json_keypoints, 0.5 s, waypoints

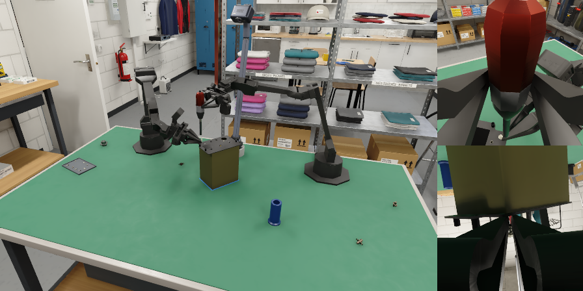R 289 -94 957, -11 95 -30, -99 -10 5, 2. L 277 -86 1114, 82 -48 -31, -50 -86 0, 33. Camera 1341 318 1507, -85 -26 -45, -29 96 0
{"right": {"points": [301.7, -207.4, 993.1, 299.3, -92.7, 956.4, 277.8, -94.8, 957.5]}, "left": {"points": [178.5, -28.6, 1151.2, 263.9, -108.8, 1114.4, 290.4, -63.3, 1114.5]}}

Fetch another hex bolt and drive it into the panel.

{"right": {"points": [301.3, -207.4, 993.8, 298.2, -92.7, 957.2, 278.3, -94.7, 958.2]}, "left": {"points": [180.4, -27.5, 1146.9, 267.0, -105.7, 1110.1, 291.2, -64.3, 1110.2]}}
